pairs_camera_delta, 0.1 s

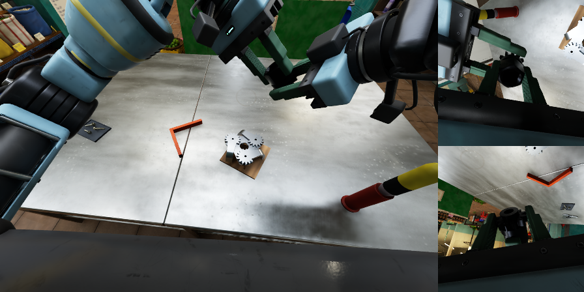R 128 -123 298, -40 -11 91, -55 82 -15, 45. L 105 -138 284, 73 54 42, -52 3 85, 35. Base. Camera 463, 0 -58 -82

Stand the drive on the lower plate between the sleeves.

R: grip=+17 | L: position x=+0 y=+0 z=+0 rotation rx=+0.1 ry=+0.0 rz=-0.1 grip=-10 | base forward=+0 left=+0 turn_left=+0.0
